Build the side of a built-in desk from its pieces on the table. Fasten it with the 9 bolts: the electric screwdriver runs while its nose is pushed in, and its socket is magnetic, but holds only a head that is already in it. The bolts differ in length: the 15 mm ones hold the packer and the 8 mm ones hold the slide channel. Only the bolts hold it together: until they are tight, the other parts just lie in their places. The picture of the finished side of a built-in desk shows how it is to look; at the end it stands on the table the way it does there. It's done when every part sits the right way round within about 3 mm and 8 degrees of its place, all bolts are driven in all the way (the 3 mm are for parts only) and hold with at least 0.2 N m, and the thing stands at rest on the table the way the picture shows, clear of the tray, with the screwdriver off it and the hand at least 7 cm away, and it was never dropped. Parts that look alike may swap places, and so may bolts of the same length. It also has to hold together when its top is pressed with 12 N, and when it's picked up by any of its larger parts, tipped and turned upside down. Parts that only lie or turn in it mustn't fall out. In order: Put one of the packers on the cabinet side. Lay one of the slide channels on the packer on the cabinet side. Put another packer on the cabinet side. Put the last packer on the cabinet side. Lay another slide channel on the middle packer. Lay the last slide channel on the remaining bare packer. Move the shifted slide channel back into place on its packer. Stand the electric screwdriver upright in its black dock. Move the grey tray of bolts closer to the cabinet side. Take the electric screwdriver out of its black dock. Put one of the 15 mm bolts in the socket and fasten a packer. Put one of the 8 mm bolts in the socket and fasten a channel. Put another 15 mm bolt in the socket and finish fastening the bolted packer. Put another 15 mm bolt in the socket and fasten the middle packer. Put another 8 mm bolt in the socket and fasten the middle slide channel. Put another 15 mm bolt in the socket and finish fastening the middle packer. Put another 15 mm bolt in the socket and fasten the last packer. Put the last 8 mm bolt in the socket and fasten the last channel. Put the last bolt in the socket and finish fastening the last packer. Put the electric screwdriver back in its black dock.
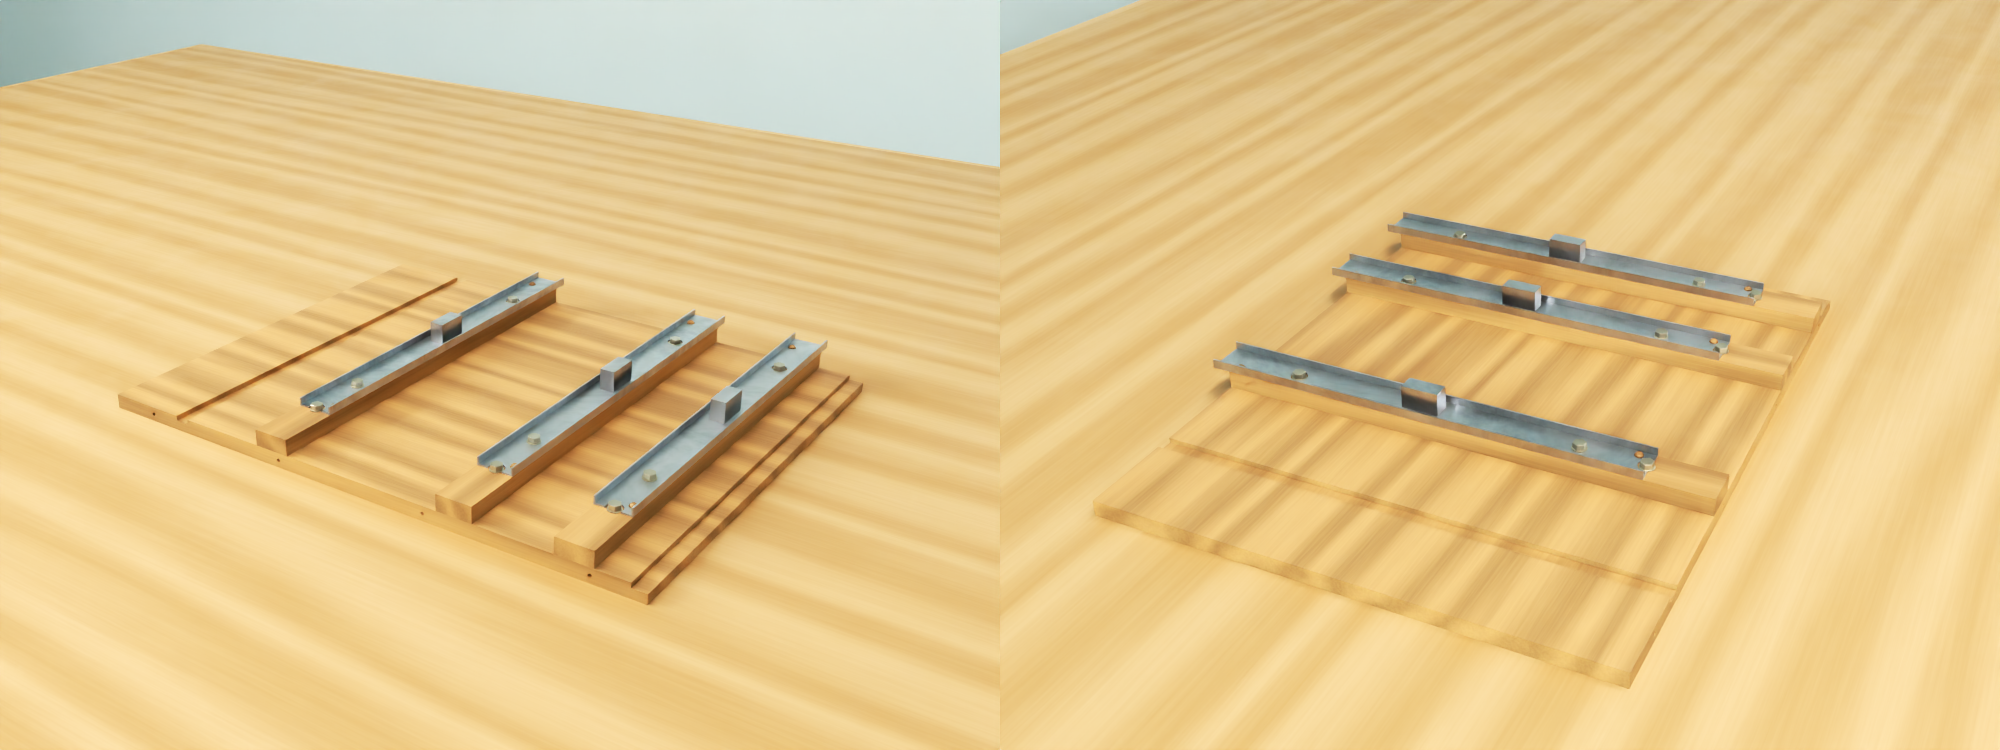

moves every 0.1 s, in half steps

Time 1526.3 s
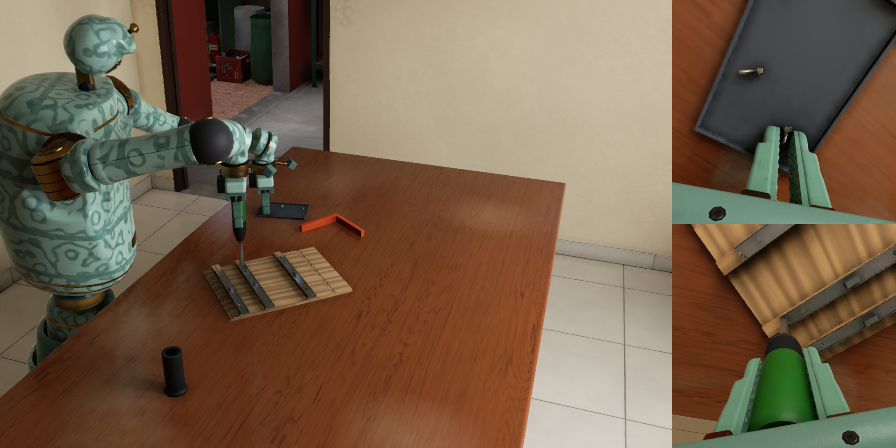C527 R441702644504600502509501400034e440624577 L453740730502600498511498401010e387685762

R500506500
hold
hold
hold
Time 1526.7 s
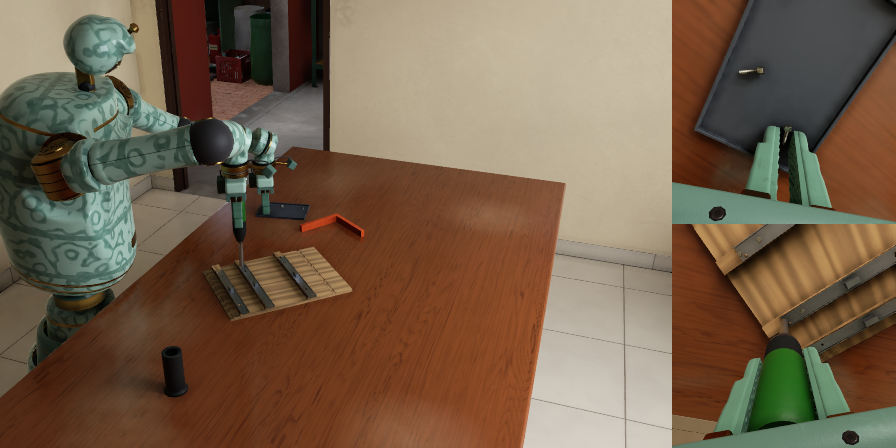C527 R441702644504600502509501400034e440624577 L453740730502600498511498401010e387685762

hold
hold
hold
hold
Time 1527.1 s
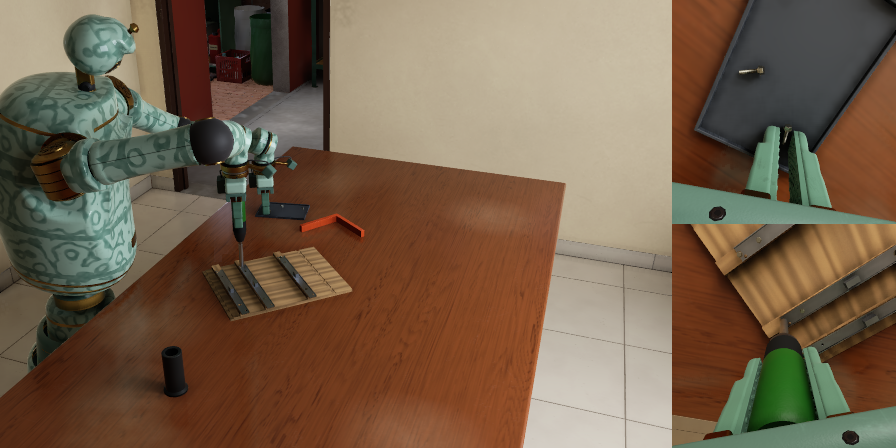C527 R441702644504600502509501400034e440624577 L453740730502600498511498401010e387685762

R500500500
R500496500
R500500500
R500504500
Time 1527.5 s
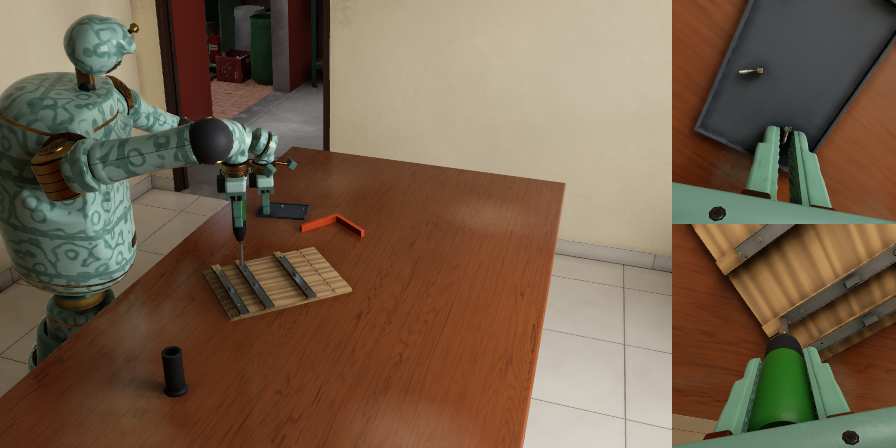C527 R441701644504600502509501400034e440624577 L453740730502600498511498401010e387685762

R500508500
R500508500
R500508500
hold
